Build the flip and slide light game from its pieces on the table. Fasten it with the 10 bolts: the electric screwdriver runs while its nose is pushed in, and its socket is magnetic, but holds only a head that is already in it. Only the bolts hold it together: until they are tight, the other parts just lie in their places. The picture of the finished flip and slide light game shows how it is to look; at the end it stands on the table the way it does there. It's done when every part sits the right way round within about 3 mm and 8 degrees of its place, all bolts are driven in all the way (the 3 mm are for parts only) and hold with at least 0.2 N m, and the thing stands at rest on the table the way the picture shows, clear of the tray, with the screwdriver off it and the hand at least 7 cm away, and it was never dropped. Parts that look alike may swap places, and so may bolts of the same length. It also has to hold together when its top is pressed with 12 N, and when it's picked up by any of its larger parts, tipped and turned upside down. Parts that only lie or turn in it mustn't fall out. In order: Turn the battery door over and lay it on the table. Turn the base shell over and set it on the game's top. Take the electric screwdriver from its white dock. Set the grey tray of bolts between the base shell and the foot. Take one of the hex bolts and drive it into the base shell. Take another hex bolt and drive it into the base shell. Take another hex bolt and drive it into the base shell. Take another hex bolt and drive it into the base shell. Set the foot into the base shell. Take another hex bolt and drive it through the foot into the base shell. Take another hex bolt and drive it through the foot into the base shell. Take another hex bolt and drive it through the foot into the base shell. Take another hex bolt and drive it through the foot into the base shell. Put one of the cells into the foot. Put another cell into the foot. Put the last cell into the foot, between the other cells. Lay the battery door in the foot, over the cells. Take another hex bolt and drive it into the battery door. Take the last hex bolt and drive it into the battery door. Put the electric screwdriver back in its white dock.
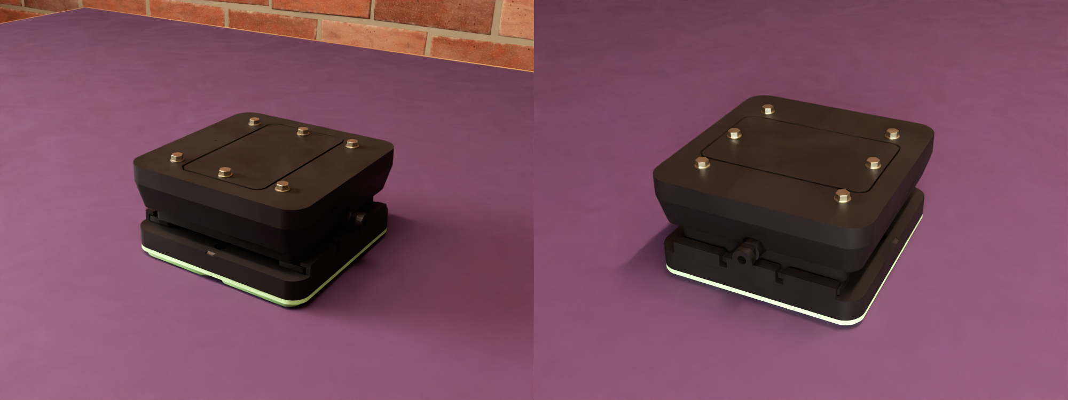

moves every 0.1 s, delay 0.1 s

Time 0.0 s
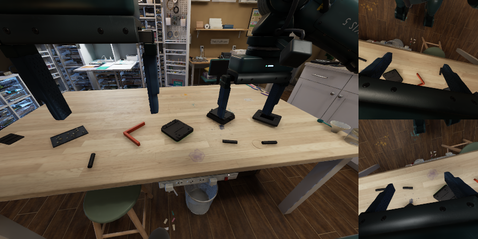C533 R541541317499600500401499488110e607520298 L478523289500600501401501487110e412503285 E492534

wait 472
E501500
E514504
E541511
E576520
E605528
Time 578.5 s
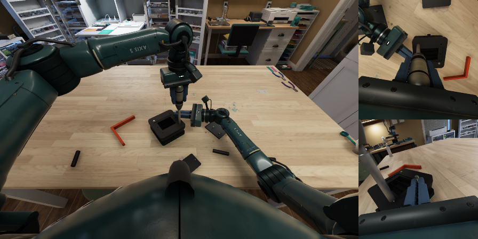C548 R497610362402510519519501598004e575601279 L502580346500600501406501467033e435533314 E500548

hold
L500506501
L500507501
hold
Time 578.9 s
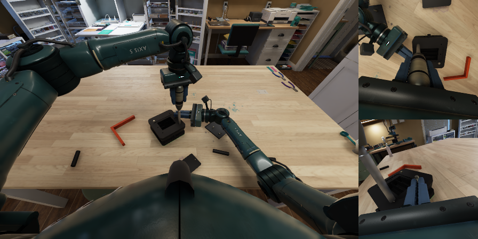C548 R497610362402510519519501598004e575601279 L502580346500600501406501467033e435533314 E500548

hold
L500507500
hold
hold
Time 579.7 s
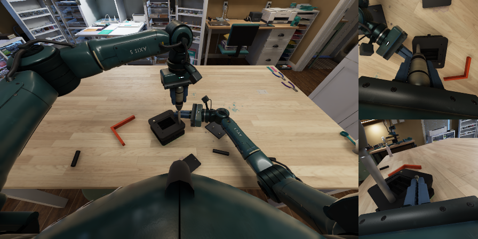C548 R497610362402510519519501598004e575601279 L502580346500600501406501467033e435533315 E500548

L500507500
hold
hold
hold
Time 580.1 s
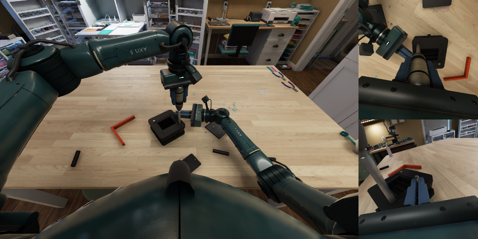C548 R497610362402510519519501598004e575601279 L502581346500600501406501466033e435533315 E500548

hold
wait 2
L500507500
hold
hold
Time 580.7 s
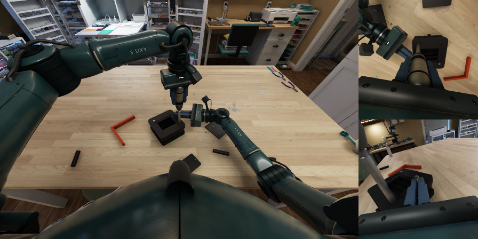C548 R497610362402510519519501598004e575601279 L502581346500600501406501467033e435533315 E500548

hold
hold
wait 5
L500506501
L500505501
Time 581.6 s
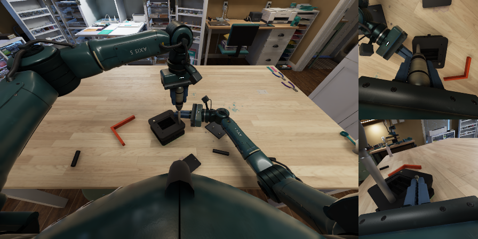C548 R497610362402510519519501598004e575601279 L502581345500600501406501467033e435533315 E500548

L500501501
L500496501
L499489501
L499480501
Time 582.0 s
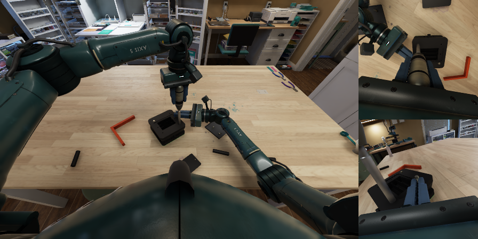C548 R497610362402510519519501598004e575601279 L502580346500600501406501467033e435532314 E500548

L498471504
L498473511
L495479519
L491487525
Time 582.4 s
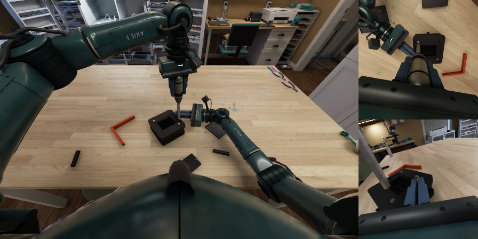C548 R497610362402510519519501598004e575601279 L501570347501600501406501467033e436528314 E500548

L489496526
L491502523
L495505516
L498505509
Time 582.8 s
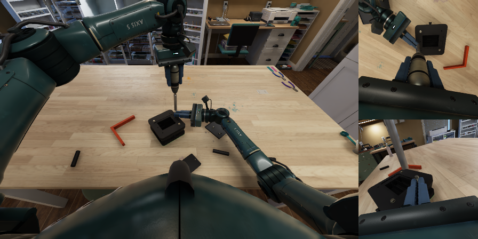C548 R497610362402510519519501598004e575601279 L498568357501600500406501467033e439526314 E500548

L499503504
hold
hold
hold
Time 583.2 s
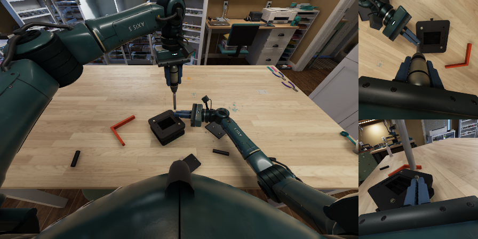C548 R497610362402510519519501598004e575601279 L497569359501600501406501467033e440527314 E500548

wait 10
L500501501
L500502501
L501505501
L501507501
L500509502
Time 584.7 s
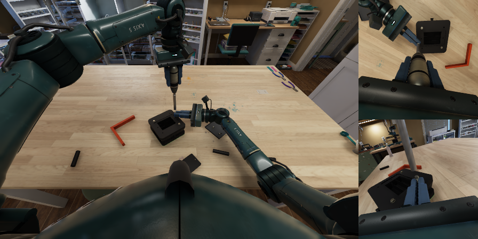C548 R497610362402510519519501598004e575601279 L497570359501600501406501467033e439528314 E500548

L500508502
L500507501
L500506501
L500507501
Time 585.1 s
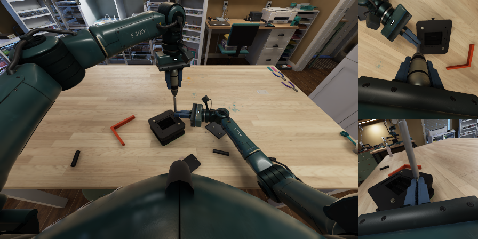C548 R497610362402510519519501598004e575601279 L498573360501600501406501467033e440529314 E500548

L500508502
L500508502
R501507499499500498509
hold
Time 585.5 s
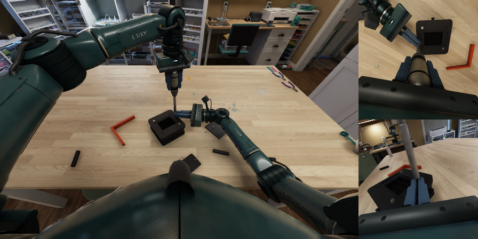C548 R497610362402510519519501598004e575601279 L497574360500600500406500467033e440530315 E500548

hold
L501504501
hold
hold
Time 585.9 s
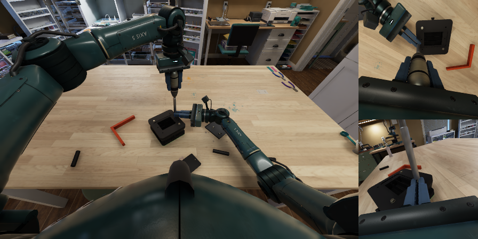C548 R497610362402510519520501598004e575601279 L497575360500600500406500467033e440530315 E500548

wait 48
R501506499499499498490
R500506500
R500505499 L501502502
R500504499 L501501502
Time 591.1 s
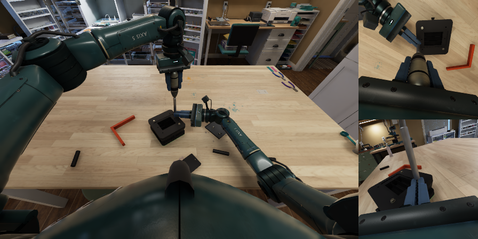C548 R497610362402510519519501598003e575601279 L497575360500600500406500467033e440530315 E500548

R500503499499500498512 L501501501
R500501499 L501500501
R500500498e499500498
R501500500 L500501499
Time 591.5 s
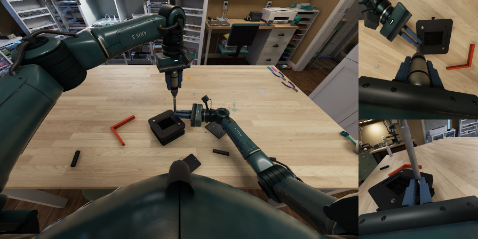C548 R497610361402511519519501598009e576601279 L497574360500600500406500467033e440530314 E500548

hold
L500500499
L500499500
R501500500 L500494499
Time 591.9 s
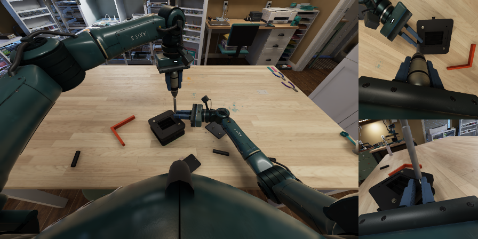C548 R497610361403512519519501598015e575602278 L497575360501600501406501467033e439530314 E500548

R503498500 L499488497
R508495500 L497484493
R514491498 L494485488
R520489496497500498500 L490490480
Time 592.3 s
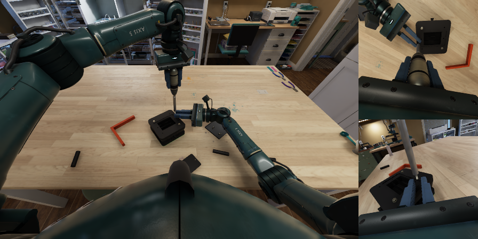C548 R498609361403512519519501598015e576601278 L497571359501600501406501467033e438528314 E500548

R523489493493501496495 L487495472
R523492493485503493500 L484500466
R522497494478505489500 L482502464
R520501497472508486500 L483503466
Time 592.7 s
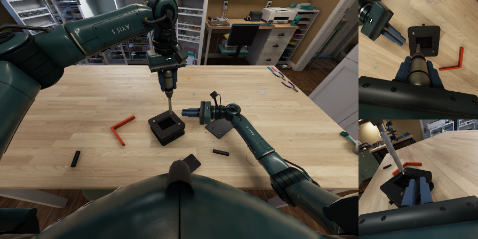C548 R507605359404520519522511597009e586600276 L492569348501600501406501467033e428528312 E500548

R518505497470510485500 L486504470
R520507496468513484500 L489507476
R522507495468516483500e517480510 L492509483
R522507496468519482500 L495509490
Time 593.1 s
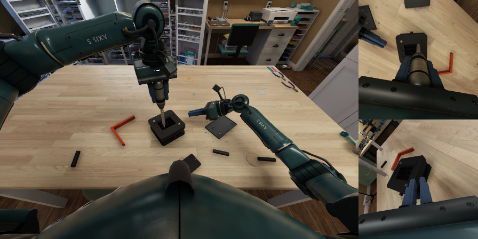C548 R516607357414547518540543581009e597591279 L486571336501600501406501467033e417529309 E500548

R521506496469521481500 L498508496
R521505496472523481500 L499505500
R522505496474525481500
R522505496476527481500
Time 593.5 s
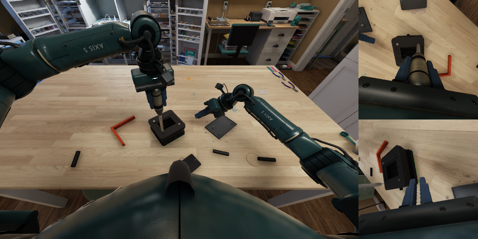C548 R525611355435574514572555542009e601583284 L484575333501600500406501467033e415531308 E500548

R522504496478529480500
R522504496481530479500
R522504496484531479500
R522503496487530480500
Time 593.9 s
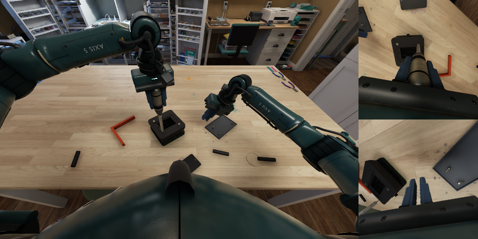C548 R535613353463593508592537492009e600577290 L484575333501600501406501467033e415531308 E500548

R520503496490529481500
R518507497492525483500
R514512498495520486500
R510518499497513491500
